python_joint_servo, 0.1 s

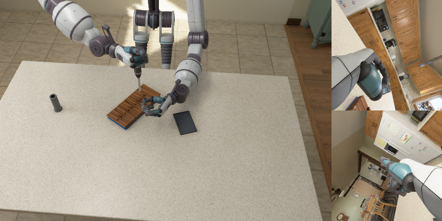R joints 107 39 -117 100 -106 -24 -69, 708 87 508, -23 97 4, 97 23 -4, 0, tips 85 117 98, 32 44 79, 7 42 72. L joints 21 12 -15 82 115 -32 1, 724 17 179, 15 -97 18, -99 -14 7, 0, tips 24 -49 133, 28 -64 135, 9 -54 86. Torso joints 559. Base. Camera 1721 210 1376, -63 -4 -77, -8 100 1
right.servo_j([1.865, 0.681, -2.035, 1.744, -1.855, -0.415, -1.213])
right.gripper.move(0.000)
right.move_thumb(0.085, 0.117, 0.098)
right.move_index(0.032, 0.044, 0.079)
right.move_middle(0.007, 0.042, 0.072)
left.servo_j([0.365, 0.203, -0.260, 1.424, 2.000, -0.563, 0.012])
left.gripper.move(0.000)
left.move_thumb(0.024, -0.049, 0.133)
left.move_index(0.028, -0.064, 0.135)
left.move_middle(0.009, -0.054, 0.086)
torso.move(0.559)
base.move(0.000, 0.000, 0.000)

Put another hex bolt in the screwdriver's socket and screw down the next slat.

right.servo_j([1.864, 0.681, -2.028, 1.747, -1.846, -0.404, -1.225])
right.move_thumb(0.083, 0.118, 0.098)
right.move_index(0.032, 0.046, 0.076)
right.move_middle(0.007, 0.047, 0.069)
left.servo_j([0.366, 0.194, -0.252, 1.417, 2.009, -0.576, -0.001])
left.move_thumb(0.024, -0.049, 0.132)
left.move_index(0.028, -0.062, 0.134)
